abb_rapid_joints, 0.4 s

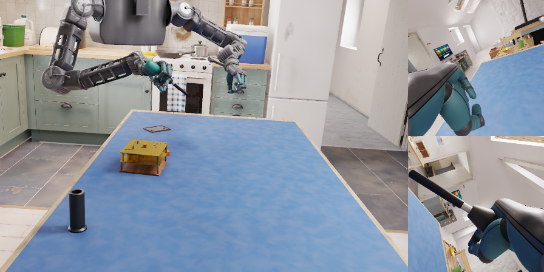R joints 9 25 -36 121 -37 -51 25, 570 -134 309, 76 -31 -58, 65 46 61, 0, tips 14 33 123, 19 38 121, 6 42 77, -10 38 74. L joints 29 62 -49 120 19 -42 64, 551 202 262, 33 -25 -91, -93 11 -36, 4, tips 17 -33 106, 18 -61 108, 7 -43 74, -10 -40 66. Torso joints 608. Base. Camera 1836 -878 567, -77 57 -28, 58 82 6
T_ROB_R: MoveAbsJ [9.2,25.1,-36.4,120.7,-36.8,-51.1,24.6], vmax, fine, tool0;
T_ROB_R: g_MoveTo 0.0;
T_ROB_R: Set_thumb [13.9,32.7,122.8];
T_ROB_R: Set_index [18.9,38.4,120.7];
T_ROB_R: Set_middle [6.1,41.9,76.9];
T_ROB_R: Set_ring [-9.7,38.1,74.2];
T_ROB_L: MoveAbsJ [29.5,62.0,-49.2,120.3,19.3,-41.5,63.7], vmax, fine, tool0;
T_ROB_L: g_MoveTo 4.3;
T_ROB_L: Set_thumb [17.4,-33.0,106.0];
T_ROB_L: Set_index [17.9,-61.3,107.6];
T_ROB_L: Set_middle [6.6,-43.3,74.0];
T_ROB_L: Set_ring [-10.1,-40.5,66.0];
Set_torso [607.9];
Set_base [0.0,0.0,0.0];

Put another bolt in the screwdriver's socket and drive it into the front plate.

T_ROB_R: MoveAbsJ [9.4,25.1,-36.3,120.8,-36.1,-51.4,24.2], vmax, fine, tool0;
T_ROB_R: Set_thumb [30.1,70.2,103.6];
T_ROB_R: Set_index [25.0,14.0,102.5];
T_ROB_R: Set_middle [6.5,42.4,71.9];
T_ROB_R: Set_ring [-9.8,40.3,66.1];
T_ROB_L: MoveAbsJ [29.6,61.9,-49.2,120.2,19.3,-41.6,63.6], vmax, fine, tool0;
T_ROB_L: g_MoveTo 4.2;
T_ROB_L: Set_thumb [17.4,-32.8,106.1];
T_ROB_L: Set_index [18.0,-60.9,107.5];
T_ROB_L: Set_middle [6.6,-43.2,73.9];
T_ROB_L: Set_ring [-10.1,-40.6,66.2];
Set_base [27.0,-18.2,9.5];
